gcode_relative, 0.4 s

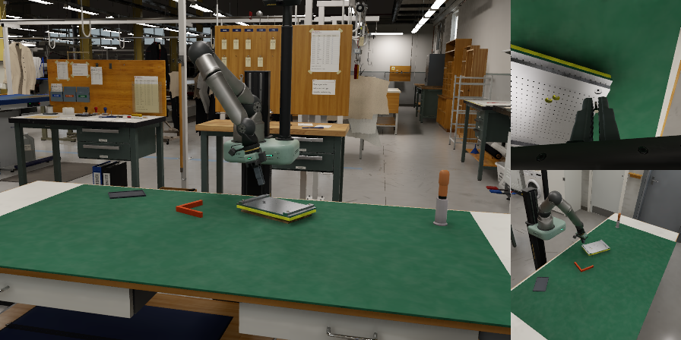R 391 140 95, 3 29 -96, -100 6 -1, 6. Base. Camera 2299 567 532, -95 -23 -20, -23 97 1

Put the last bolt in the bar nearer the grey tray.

G91 G1 X-2.1 Y8.2 Z-20.0 A0.4 B0.7 C-0.8 S0.0
